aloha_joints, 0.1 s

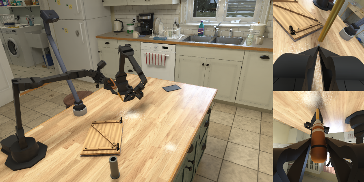R joints 69 11 84 -5 31 1, 279 68 271, 34 74 -58, -93 37 -7, 31. L joints 27 16 109 60 73 78, 319 147 111, -42 -72 -56, -91 30 29, 2. Camera 1051 -849 784, -48 76 -44, 86 51 -5
[0.476, 0.287, 1.903, 1.046, 1.275, 1.369, 0.03, 1.201, 0.190, 1.457, -0.093, 0.539, 0.021, 0.47]

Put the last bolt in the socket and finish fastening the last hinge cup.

[0.482, 0.286, 1.900, 1.046, 1.274, 1.378, 0.00, 1.201, 0.190, 1.457, -0.093, 0.539, 0.021, 0.40]
